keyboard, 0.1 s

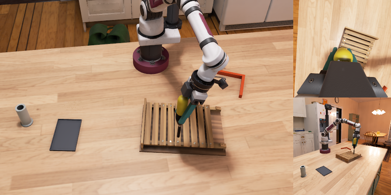R 112 798 654, -33 94 -6, -17 0 98, 34. Camera 995, 0 74 68, 100 0 0

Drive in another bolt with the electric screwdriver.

> a8 f2 w1 e1 x10
